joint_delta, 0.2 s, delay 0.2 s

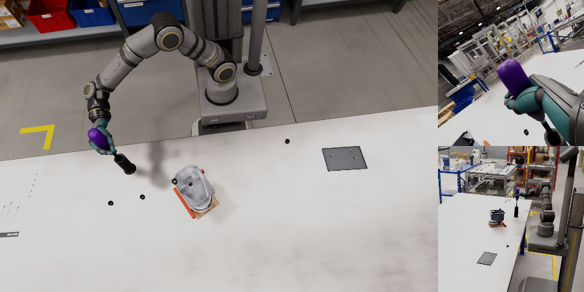R joints 71 32 -1 91 86 78 -38, 398 -362 221, 66 72 -22, 73 -68 -4, 0, tips 14 42 102, 18 52 104, 4 39 102. Torso joints 430. Base. Camera 757 -41 870, -46 0 -89, 9 100 -4

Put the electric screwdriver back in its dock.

R501557504511514490429500t498504499i500497499m500499500 B500500500
